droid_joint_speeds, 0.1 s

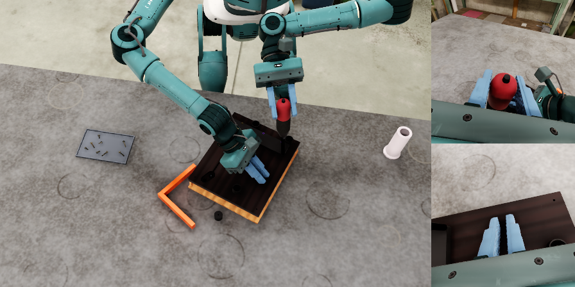R joints 85 32 -97 78 -82 37 -14, 625 -62 826, 41 57 -71, 81 -58 1, 11. L joints 105 12 -97 102 -144 88 87, 563 -18 1014, 92 3 -39, -3 -99 -15, 34. Torso joints 274. Base. Camera 1154 -239 1830, -54 6 -84, 10 100 0

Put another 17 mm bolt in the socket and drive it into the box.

[0.00, 0.00, 0.00, 0.00, 0.00, 0.00, 0.00, 0.90, -0.01, -0.03, 0.00, -0.03, 0.00, -0.01, -0.01, 0.91, 0.000, 0.000, 0.000, 0.00]
